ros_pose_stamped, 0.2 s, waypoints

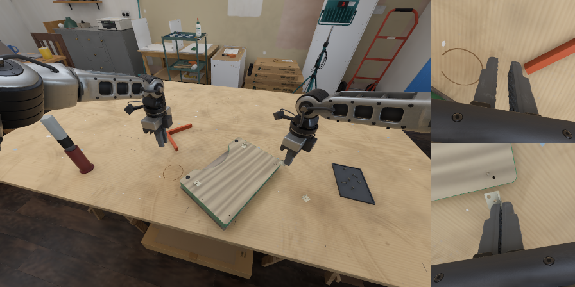R 511 -209 81, 0 0 -100, 76 -65 0, 1. L 572 234 83, -4 3 -100, 98 -17 -4, 14. Base. Head 4 42. Camera 123 6 491, 74 5 -67, 7 -100 0
right_pose: {position: {x: 0.5109, y: -0.2094, z: 0.0807}, orientation: {x: 0.908, y: 0.419, z: -0.003, w: 0.001}}
right_gripper: {position: 0.0007}
left_pose: {position: {x: 0.5721, y: 0.2337, z: 0.0833}, orientation: {x: -0.766, y: -0.643, z: 0.005, w: 0.024}}
left_gripper: {position: 0.0138}
base: {forward: 0.0000, left: 0.0000, turn_left: 0.000}
head: {pan: 0.069, tilt: 0.732}

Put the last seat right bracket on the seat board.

right_pose: {position: {x: 0.5166, y: -0.2046, z: 0.0732}, orientation: {x: 0.909, y: 0.417, z: -0.002, w: 0.001}}
right_gripper: {position: 0.0000}
left_pose: {position: {x: 0.5720, y: 0.2335, z: 0.0831}, orientation: {x: -0.765, y: -0.644, z: 0.005, w: 0.024}}
base: {forward: 0.0000, left: -0.0001, turn_left: 0.000}
head: {pan: 0.067, tilt: 0.733}
